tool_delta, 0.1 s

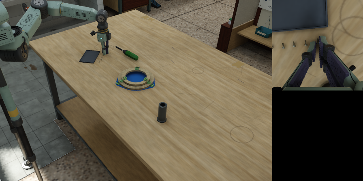R -206 909 1554, 0 100 0, 28 0 96, 6. Base. Camera 927, 0 62 78, 100 0 0

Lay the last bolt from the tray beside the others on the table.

R500500500500500500515
